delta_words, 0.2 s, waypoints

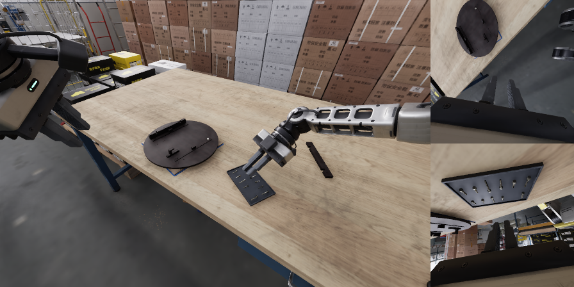R 103 394 345, -69 63 -36, 50 6 -86, 11. L -239 173 236, -2 93 37, -1 37 -93, 24. Base. Head -13 40. Camera 470, 0 64 77, 100 0 0

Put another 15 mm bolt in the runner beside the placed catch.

R right 2 down 11 near 5 tipnear 3 cw 1 tipright 1 L right 0 B500500500
